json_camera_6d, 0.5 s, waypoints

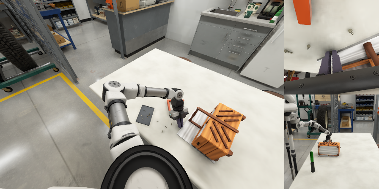R 250 203 702, 23 93 30, 91 -31 27, 6. Base. Head 5 49. Camera 679, 0 -65 -76
{"arm": {"position": [0.250, 0.203, 0.702], "rotation": [-0.343, -0.215, 0.915, 0.912, -0.310, 0.269], "gripper": 0.006}, "base": [0.000, 0.000, 0.000], "head": [0.094, 0.857]}

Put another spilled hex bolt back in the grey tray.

{"arm": {"position": [0.248, 0.189, 0.688], "rotation": [-0.350, -0.215, 0.912, 0.908, -0.316, 0.274], "gripper": 0.006}, "base": [0.000, 0.000, 0.000], "head": [0.095, 0.857]}
